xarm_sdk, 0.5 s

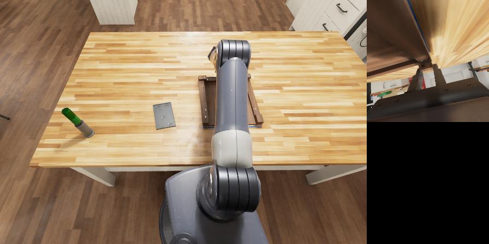R 620 -351 815, -16 -81 -57, 98 -19 0, 28. Base. Camera 8 138 1481, 50 -11 -86, -22 -98 0
arm.set_servo_cartesian([620.2, -350.8, 814.5, -179.8, 55.4, 79.0])
arm.set_gripper_position(218)
base.move(0.0, 0.0, 0.0)

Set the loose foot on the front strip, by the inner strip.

arm.set_servo_cartesian([620.0, -350.4, 808.9, -179.8, 55.2, 79.1])
arm.set_gripper_position(136)
base.move(0.0, 0.1, 0.0)
